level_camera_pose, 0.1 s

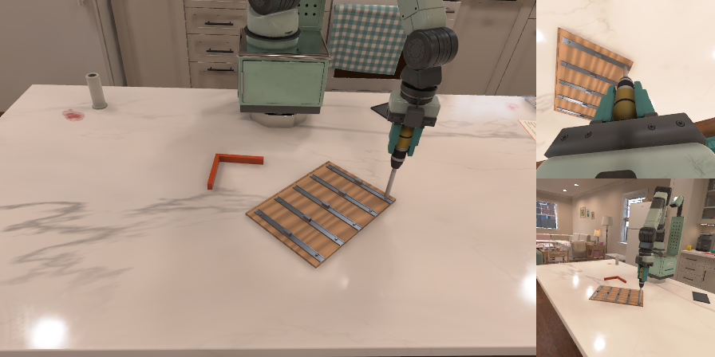R 317 486 733, 0 100 -2, 98 0 -19, 31. Camera 649, 3 62 78, 100 -4 0
R579621433500600498598500481031

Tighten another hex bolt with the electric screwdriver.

R579623433500600498598500481000
